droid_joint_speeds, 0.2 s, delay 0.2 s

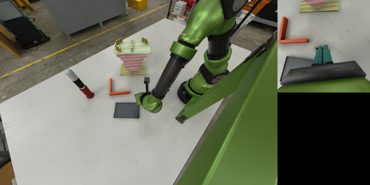R joints -54 29 22 126 -80 70 -46, 211 246 804, 55 -32 -77, -51 -86 0, 6. Camera 28 452 1291, 36 -36 -86, -71 -71 0

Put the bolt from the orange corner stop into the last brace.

[-0.01, 0.05, -0.01, 0.00, -0.03, -0.02, 0.05, 0.94]
